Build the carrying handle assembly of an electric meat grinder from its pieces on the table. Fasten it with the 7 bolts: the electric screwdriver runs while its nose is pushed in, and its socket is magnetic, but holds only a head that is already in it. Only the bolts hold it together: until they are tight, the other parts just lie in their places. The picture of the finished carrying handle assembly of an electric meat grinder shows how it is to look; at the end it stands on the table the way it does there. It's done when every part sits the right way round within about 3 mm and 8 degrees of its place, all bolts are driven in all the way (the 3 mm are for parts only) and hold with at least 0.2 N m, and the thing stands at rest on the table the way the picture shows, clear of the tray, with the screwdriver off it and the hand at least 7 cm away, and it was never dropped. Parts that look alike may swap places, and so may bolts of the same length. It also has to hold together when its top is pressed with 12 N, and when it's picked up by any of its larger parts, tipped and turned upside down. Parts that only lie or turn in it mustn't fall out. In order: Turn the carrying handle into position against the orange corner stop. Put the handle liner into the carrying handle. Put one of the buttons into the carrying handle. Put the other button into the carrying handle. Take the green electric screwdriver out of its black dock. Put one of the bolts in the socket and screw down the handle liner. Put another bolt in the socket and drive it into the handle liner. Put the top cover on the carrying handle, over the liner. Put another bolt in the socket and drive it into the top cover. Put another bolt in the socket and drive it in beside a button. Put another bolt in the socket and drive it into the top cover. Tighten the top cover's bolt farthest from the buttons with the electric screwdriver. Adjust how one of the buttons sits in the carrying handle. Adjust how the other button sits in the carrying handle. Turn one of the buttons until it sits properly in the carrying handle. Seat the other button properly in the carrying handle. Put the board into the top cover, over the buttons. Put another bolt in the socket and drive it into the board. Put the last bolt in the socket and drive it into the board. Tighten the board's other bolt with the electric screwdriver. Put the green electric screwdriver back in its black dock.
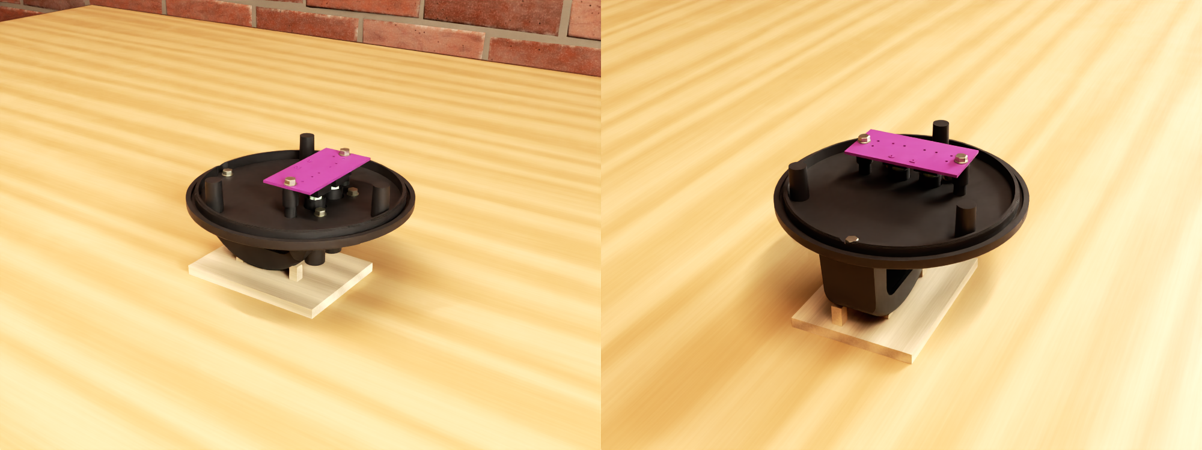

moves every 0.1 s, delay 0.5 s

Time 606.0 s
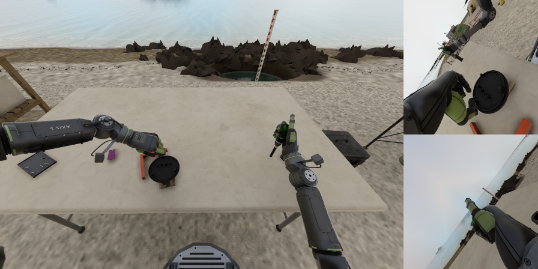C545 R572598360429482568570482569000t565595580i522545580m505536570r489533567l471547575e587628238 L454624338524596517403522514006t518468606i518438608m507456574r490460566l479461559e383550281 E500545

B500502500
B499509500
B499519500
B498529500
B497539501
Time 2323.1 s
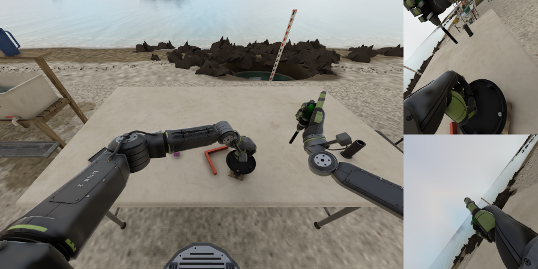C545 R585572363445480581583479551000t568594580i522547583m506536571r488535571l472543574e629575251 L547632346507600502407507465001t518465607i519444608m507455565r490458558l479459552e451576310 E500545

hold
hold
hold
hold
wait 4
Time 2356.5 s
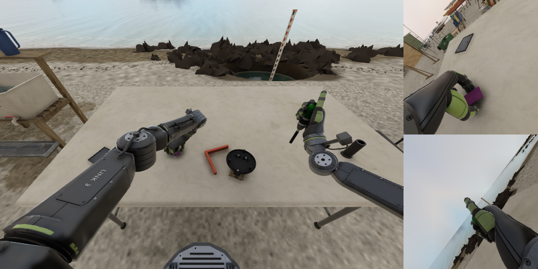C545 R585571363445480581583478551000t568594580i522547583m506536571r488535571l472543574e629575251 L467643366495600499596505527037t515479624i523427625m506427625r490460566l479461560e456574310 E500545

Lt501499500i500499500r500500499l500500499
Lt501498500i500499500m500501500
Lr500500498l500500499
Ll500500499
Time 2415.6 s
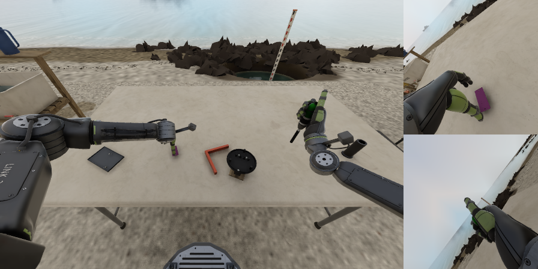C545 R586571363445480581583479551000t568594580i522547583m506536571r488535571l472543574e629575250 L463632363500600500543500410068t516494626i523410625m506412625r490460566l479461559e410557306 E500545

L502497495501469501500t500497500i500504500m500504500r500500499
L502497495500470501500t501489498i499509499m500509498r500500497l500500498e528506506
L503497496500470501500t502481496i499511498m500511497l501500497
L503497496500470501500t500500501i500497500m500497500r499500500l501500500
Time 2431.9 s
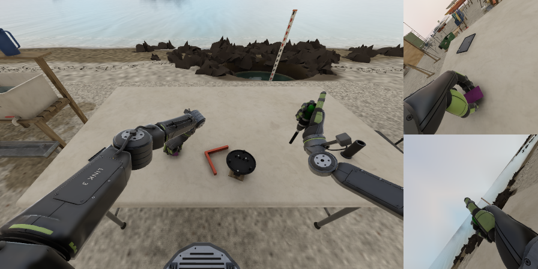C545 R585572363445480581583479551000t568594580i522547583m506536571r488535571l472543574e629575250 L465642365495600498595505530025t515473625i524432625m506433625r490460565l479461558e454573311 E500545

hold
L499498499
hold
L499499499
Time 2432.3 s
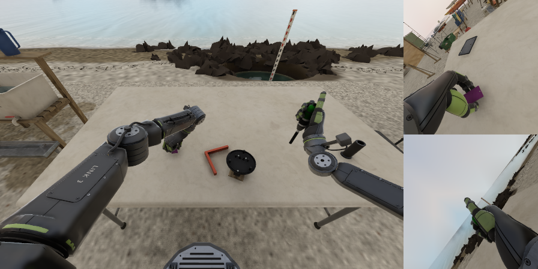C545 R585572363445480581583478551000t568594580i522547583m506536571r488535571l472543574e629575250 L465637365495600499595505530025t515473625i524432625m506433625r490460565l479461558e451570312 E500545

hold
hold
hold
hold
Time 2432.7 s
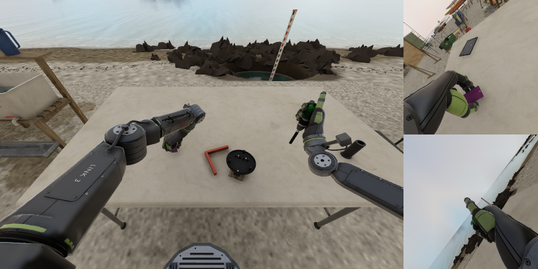C545 R585572363445480581583479551000t568594580i522547583m506536571r488535571l472543574e629575250 L465636365495600498595505530025t515473625i524432625m506433625r490460565l479461558e451569312 E500545

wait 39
L501497498500502500500
L503495497500504500500
L509494497500509499500
L515493496501515499500e496492502
L521493496501519499500
L524493495500521499500
L525495494500522499500
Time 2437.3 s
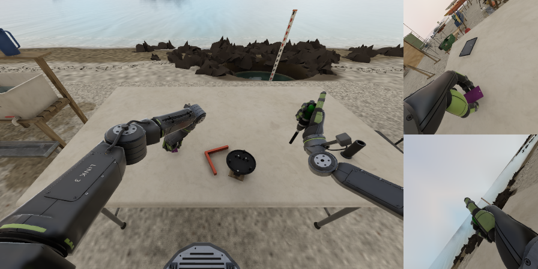C545 R585572363445480581583479551000t568594580i522547583m506536571r488535571l472543574e629575250 L466635364495600498596506527025t515473625i524432625m506433625r490460565l479461558e450569312 E500545

L524494494501522500500
L524494494501522499500
L525495495500523499500e503491502
L525495496500523499500
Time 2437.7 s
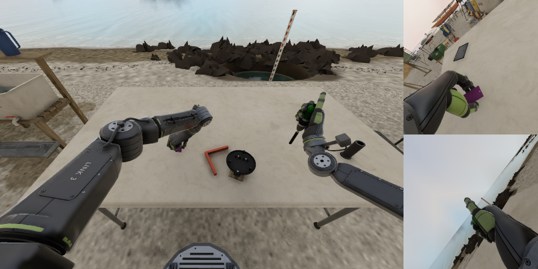C545 R584572362445480581583478551000t568594580i522547583m506536571r488535571l472543574e627574250 L474632362496600500600504501025t515473625i524432625m506433625r490460565l479461558e447565312 E500545

L525494495500522499500
L525494495500522499500
L524496495500522499500
L524494495500522499500
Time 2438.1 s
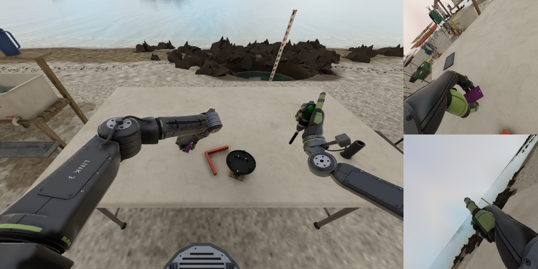C545 R584571362445480581583478551000t568594580i522547583m506536571r488535571l472543574e627575250 L484630360497600502594504467025t515473625i524432625m506433625r490460565l479461558e447562312 E500545

L524493495500522499500e503491501
Re500501500 L524493495500522499500
L523493495500522499500
L524491497500522498500
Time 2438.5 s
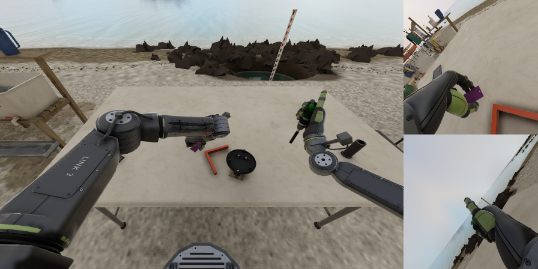C545 R585571363445480581583478551000t568594580i522547583m506536571r488535571l472543574e629575251 L497628360499600503579503438025t515473625i524432625m506433625r490460565l479461558e449560313 E500545

L523496496499522499500
L524494496500522499500
L525494495500522499500
L525494495500522499500
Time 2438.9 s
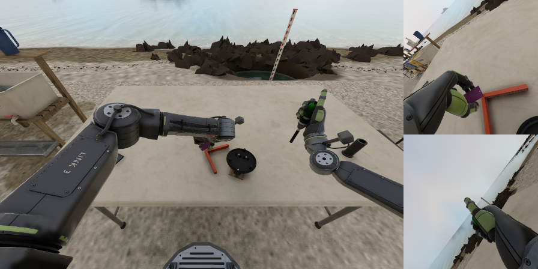C545 R586569363445479581583478551000t568594580i522547583m506536571r488535571l472543574e629573250 L508624358501600503554502416025t515473625i524432625m506433625r490460565l479461558e450554314 E500545

L525494495500523499500e501506500
Re500499500 L524494496499523499500e501510499
L523494495499522499500e501515499
L524493496500522499500e502517498
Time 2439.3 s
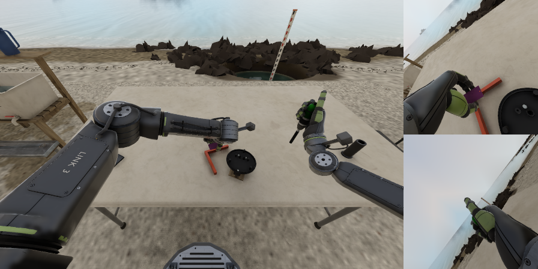C545 R585571363445480581583479551000t568594580i522547583m506536571r488535571l472543574e629575250 L519624356502600501524501403025t515473625i524432625m506433625r490460565l479461558e451554314 E500545

L523497495500522499500e504523497
L520497497500519499500e506521497
L516500497500514499500
L509504497500509499500
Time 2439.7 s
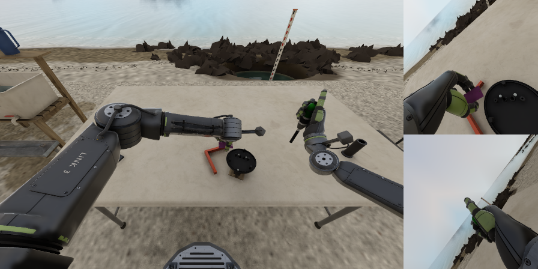C545 R585570363445479581583478551000t568594580i522547583m506536571r488535571l472543574e629574251 L530620355503600499490499401025t515473625i524432625m506433625r490460565l479461558e451556314 E500545

L503502498
L499502499500501500500
hold
hold
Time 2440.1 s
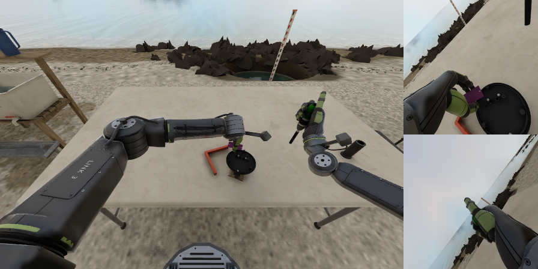C545 R585572363445480581583479551000t568594580i522547583m506536571r488535571l472543574e629576250 L539622354503600497463499407025t515473625i524432625m506433625r490460565l479461558e453566312 E500545

hold
L499499499
hold
L499499499
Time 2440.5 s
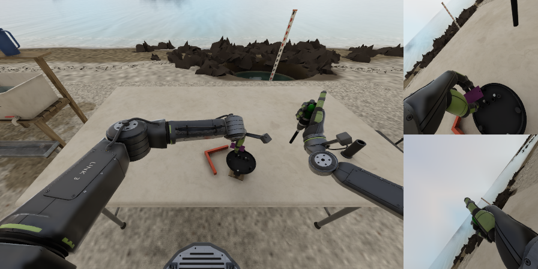C545 R585571363445480581583479551000t568594580i522547583m506536571r488535571l472543574e629575250 L540623354503600497459499409025t515473625i524432625m506433625r490460565l479461558e453566312 E500545

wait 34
L500499497
L501500494
L503501490
L504502487500500501500
L505503485
L506503484
L505503486501500501500e507510497
L504503489
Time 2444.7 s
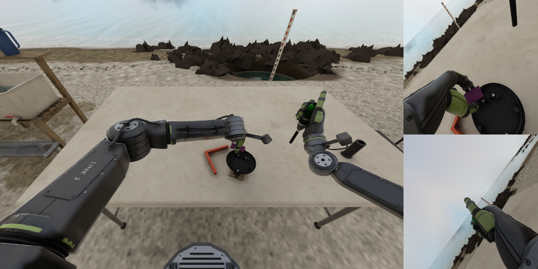C545 R585571363445480581583479551000t568594580i522547583m506536571r488535571l472543574e629575250 L541623352503600497459499409025t515473625i524432625m506433625r490460565l479461558e454567312 E500545

L503503493e505511497
L501502497
L500503499
L499502499
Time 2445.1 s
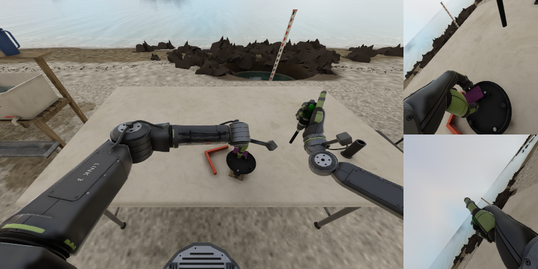C545 R585572363445480581583479551000t568594580i522547583m506536571r488535571l472543574e629575251 L543625346502600498459499409025t515473625i524432625m506433625r490460565l479461558e456569311 E500545

L499502499
hold
hold
hold
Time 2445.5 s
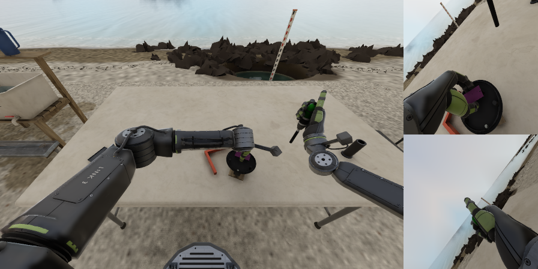C545 R585571363445480581583479551000t568594580i522547583m506536571r488535571l472543574e629575251 L544626344502600498459499409025t515473625i524432625m506433625r490460565l479461558e457572311 E500545

hold
hold
hold
hold
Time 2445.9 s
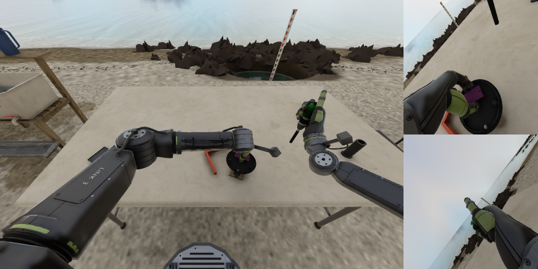C545 R585571363445480581583479551000t568594580i522547583m506536571r488535571l472543574e629575251 L545627344502600498459499409025t515473625i524432625m506433625r490460565l479461558e457572310 E500545

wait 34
L499499499499500500500
L499500499498499500500
hold
hold
L498500499
hold
hold
hold
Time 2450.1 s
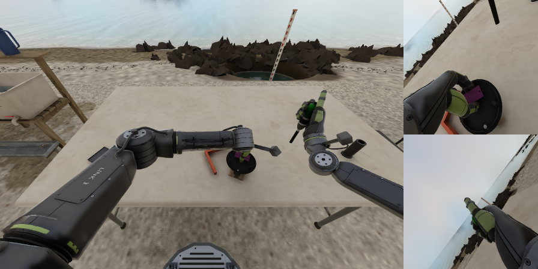C545 R585571363445480581583479551000t568594580i522547583m506536571r488535571l472543574e629575251 L545627344501600496460497408025t515473625i524432625m506433625r490460565l479461558e457572310 E500545

hold
hold
hold
hold
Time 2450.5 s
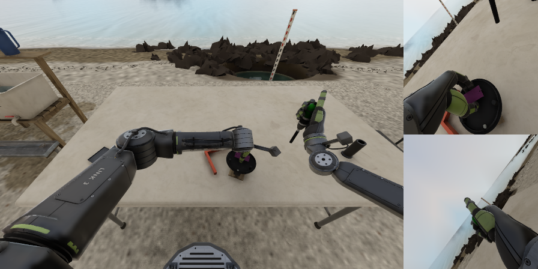C545 R585571363445480581583479551000t568594580i522547583m506536571r488535571l472543574e629575251 L544628344501600496460497408025t515473625i524432625m506433625r490460565l479461558e457572310 E500545

hold
hold
hold
hold
hold
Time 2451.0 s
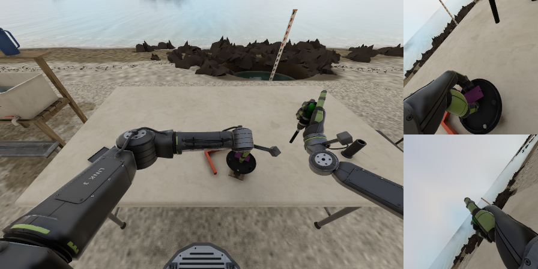C545 R585571363445480581583479551000t568594580i522547583m506536571r488535571l472543574e629575251 L544628344501600496460497408025t515473625i524432625m506433625r490460565l479461558e457572310 E500545

hold
hold
hold
hold
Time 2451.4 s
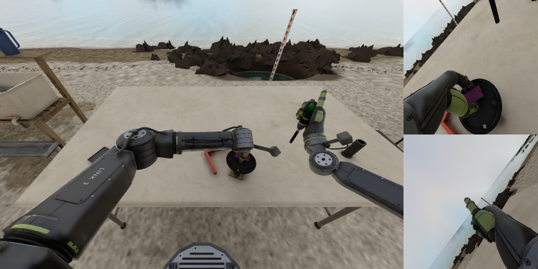C545 R585571363445480581583479551000t568594580i522547583m506536571r488535571l472543574e629575251 L544628344501600496460497408025t515473625i524432625m506433625r490460565l479461558e457572310 E500545

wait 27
L500499499
hold
hold
L499499500
hold
hold
hold
hold
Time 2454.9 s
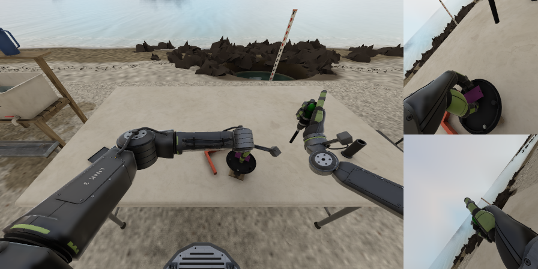C545 R585571363445480581583479551000t568594580i522547583m506536571r488535571l472543574e629575251 L545628344501600496460497408025t515473625i524432625m506433625r490460565l479461558e457572310 E500545

hold
hold
hold
hold
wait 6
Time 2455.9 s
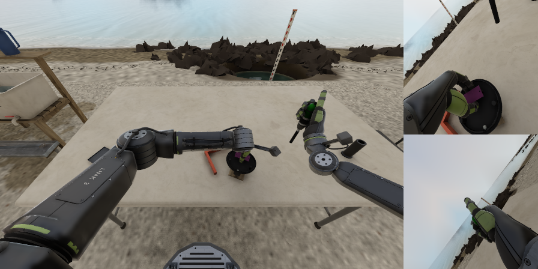C545 R585571363445480581583479551000t568594580i522547583m506536571r488535571l472543574e629575251 L545628344501600496460497408025t515473625i524432625m506433625r490460565l479461558e458572310 E500545

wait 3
L499498498t500500499r500500501l500500501
Lt500502500m500499500
L498497498t500504500i500498500m500497500
hold
L499497498t500504500i500496500m500496500
Lt500503500
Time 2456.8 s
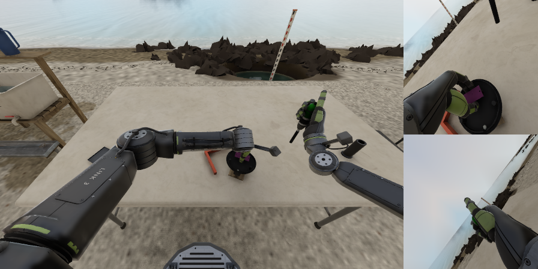C545 R585571363445480581583479551000t568594580i522547583m506536571r488535571l472543574e629575251 L545628344501600496460497408025t515473625i524432625m506433625r490460565l479461559e458572310 E500545

hold
L499498499
hold
hold
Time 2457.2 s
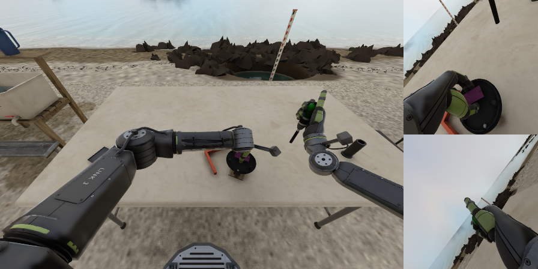C545 R585571363445480581583479551000t568594580i522547583m506536571r488535571l472543574e629575251 L544627344501600496460497408032t515477625i524430625m506430625r490460566l478461559e457572310 E500545

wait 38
L499498499
L499497499
L499495500
L499493500
L496489501
L491485502
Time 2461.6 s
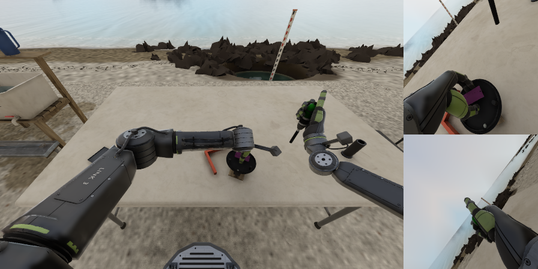C545 R585571363445480581583479551000t568594580i522547583m506536571r488535571l472543574e629575251 L544627344501600496460497408035t515478624i524428625m506428625r490460566l478461559e457572310 E500545

L486482504
L483481506
L487486504
L494494501
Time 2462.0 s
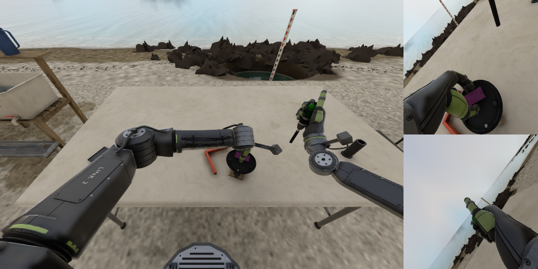C545 R585571363445480581583479551000t568594580i522547583m506536571r488535571l472543574e629575251 L544624344501600496460497408035t515478624i524428625m506428625r490460566l478461559e457571311 E500545

hold
hold
hold
hold
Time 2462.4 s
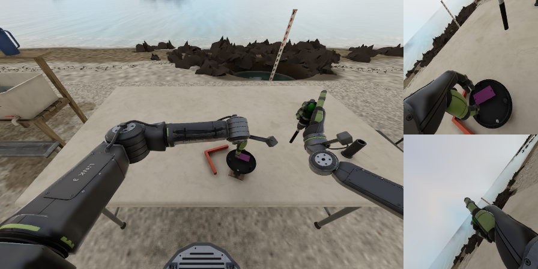C545 R585571363445480581583478551000t568594580i522547583m506536571r488535571l472543574e629575251 L538618347502600496460497408036t515478624i524428625m506428625r490460566l478461559e451568312 E500545

hold
hold
hold
hold
hold
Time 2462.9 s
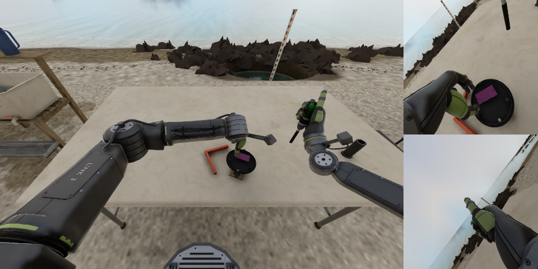C545 R585571363445480581583479551000t568594580i522547583m506536571r488535571l472543574e629575250 L538618347501600496460497408036t515478624i524428625m506428625r490460566l478461559e451568312 E500545

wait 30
L499499498t500501500m500499500
L502500494501500500500
L505503489502500501500
L507505484502500501500
L507507483502500501500
L505508487502500500500e508502498
L503507492
L501505496501500500500
L499505498
